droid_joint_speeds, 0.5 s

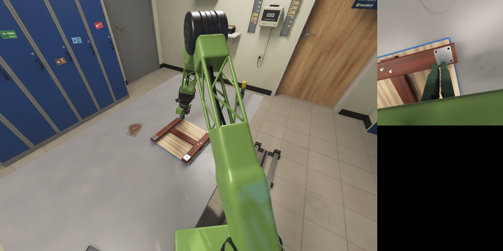R joints -9 47 103 19 22 -55, 889 163 28, 14 14 -98, 73 -68 0, 6. Torso joints 580. Base. Head -5 42. Camera 23 187 748, 74 -7 -67, -9 -100 0

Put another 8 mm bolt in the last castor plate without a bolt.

[0.00, 0.00, 0.00, 0.01, 0.00, -0.01, 0.80, 0.000, 0.000, 0.000, 0.000, 0.00, 0.00]
